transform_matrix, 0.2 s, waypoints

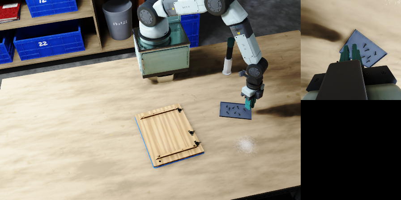R 402 334 49, 5 0 -100, 41 -91 2, 11. Camera 1352 -247 1173, -70 9 -71, 18 98 -6
matrix: 0.912 0.407 0.046 0.402 0.408 -0.913 -0.005 0.334 0.040 0.023 -0.999 0.049; gripper: 0.011

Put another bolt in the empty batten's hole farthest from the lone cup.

matrix: 0.765 0.643 0.032 0.401 0.644 -0.765 -0.006 0.329 0.021 0.026 -0.999 0.050
